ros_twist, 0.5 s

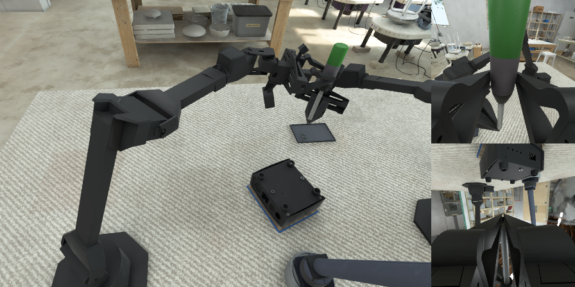R 363 -103 179, -75 63 -21, -64 -77 0, 2. L 355 -95 324, -17 -98 -13, -99 17 0, 32. Camera -121 261 625, 67 -13 -73, -14 -99 5

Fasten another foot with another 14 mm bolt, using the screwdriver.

right_twist: {linear: {x: -0.001, y: 0.001, z: 0.007}, angular: {x: 0.01, y: -0.01, z: 0.00}}
right_gripper: {position: 0.000}
left_twist: {linear: {x: -0.001, y: 0.001, z: 0.003}, angular: {x: 0.00, y: 0.00, z: 0.00}}
left_gripper: {position: 0.027}
